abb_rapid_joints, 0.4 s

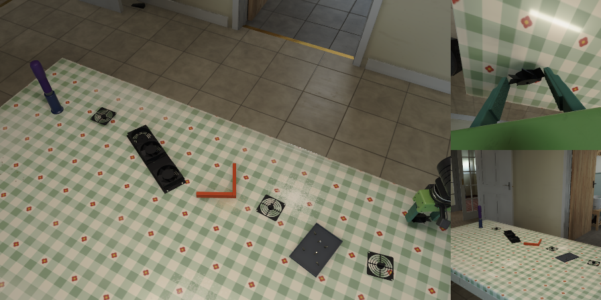R joints -4 49 97 -6 34 89, 909 43 44, 0 -6 -100, 99 16 -1, 68. Torso joints 605. Base. Camera 1447 673 1084, 7 -62 -78, -99 -11 0
MoveAbsJ [-3.8,49.3,96.6,-6.0,34.0,89.2], vmax, fine, tool0;
g_MoveTo 67.5;
Set_torso [605.0];
Set_base [0.0,0.0,0.0];

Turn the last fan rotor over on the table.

MoveAbsJ [1.8,50.4,94.4,26.0,42.2,58.0], vmax, fine, tool0;
g_MoveTo 58.0;
